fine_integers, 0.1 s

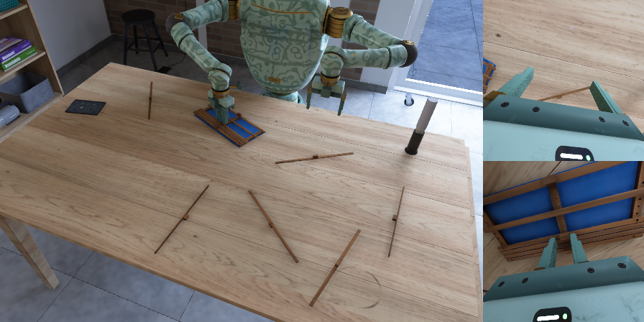R 528 -111 39, -1 0 -100, 45 89 -1, 27. L 439 280 132, 0 0 -100, 0 100 0, 110. Base. Camera 1651 402 948, -68 -26 -68, -36 93 1
52785,-11126,3871,-7268,-30432,35,2680,43877,27977,13248,32,-31374,-20,11000,0,0,0

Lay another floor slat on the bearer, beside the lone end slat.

52350,-13742,5406,-7966,-30259,50,3080,43868,27967,13257,32,-31375,-24,11000,1,3,0
